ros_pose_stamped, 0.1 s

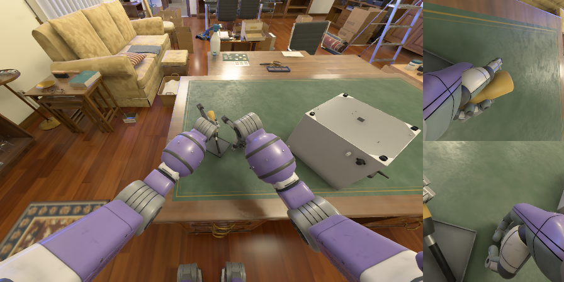R 534 -121 11, -7 32 -95, 66 -69 -28, 2, tips 17 34 106, 18 60 108, 7 43 74, -10 40 66. L 679 -58 60, 68 -70 -21, -32 -55 77, 0, tips 66 -95 79, 21 -32 77, 5 -27 63, -11 -27 54. Base. Head -2 52. Camera 166 -2 534, 62 -2 -78, -3 -100 0
right_pose: {position: {x: 0.5336, y: -0.1213, z: 0.0108}, orientation: {x: -0.920, y: -0.356, z: -0.025, w: 0.163}}
right_gripper: {position: 0.0021}
right_thumb: {thumb_x: 0.0174, thumb_y: 0.0343, thumb_z: 0.1063}
right_index: {index_x: 0.0181, index_y: 0.0596, index_z: 0.1077}
right_middle: {middle_x: 0.0065, middle_y: 0.0433, middle_z: 0.0738}
right_ring: {ring_x: -0.0098, ring_y: 0.0400, ring_z: 0.0661}
left_pose: {position: {x: 0.6795, y: -0.0576, z: 0.0604}, orientation: {x: 0.777, y: 0.045, z: 0.413, w: 0.474}}
left_gripper: {position: 0.0000}
left_thumb: {thumb_x: 0.0660, thumb_y: -0.0951, thumb_z: 0.0791}
left_index: {index_x: 0.0211, index_y: -0.0317, index_z: 0.0774}
left_middle: {middle_x: 0.0048, middle_y: -0.0274, middle_z: 0.0625}
left_ring: {ring_x: -0.0111, ring_y: -0.0271, ring_z: 0.0537}
base: {forward: 0.0000, left: 0.0000, turn_left: 0.000}
head: {pan: -0.027, tilt: 0.899}

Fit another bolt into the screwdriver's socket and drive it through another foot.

right_pose: {position: {x: 0.5336, y: -0.1214, z: 0.0109}, orientation: {x: -0.920, y: -0.356, z: -0.025, w: 0.163}}
right_thumb: {thumb_x: 0.0175, thumb_y: 0.0343, thumb_z: 0.1063}
right_index: {index_x: 0.0180, index_y: 0.0599, index_z: 0.1075}
right_middle: {middle_x: 0.0065, middle_y: 0.0435, middle_z: 0.0735}
right_ring: {ring_x: -0.0098, ring_y: 0.0399, ring_z: 0.0662}
left_pose: {position: {x: 0.6793, y: -0.0579, z: 0.0619}, orientation: {x: 0.767, y: 0.044, z: 0.411, w: 0.491}}
left_thumb: {thumb_x: 0.0642, thumb_y: -0.0954, thumb_z: 0.0801}
left_index: {index_x: 0.0213, index_y: -0.0315, index_z: 0.0726}
left_middle: {middle_x: 0.0048, middle_y: -0.0291, middle_z: 0.0612}
left_ring: {ring_x: -0.0112, ring_y: -0.0292, ring_z: 0.0507}
base: {forward: 0.0000, left: -0.0002, turn_left: 0.000}
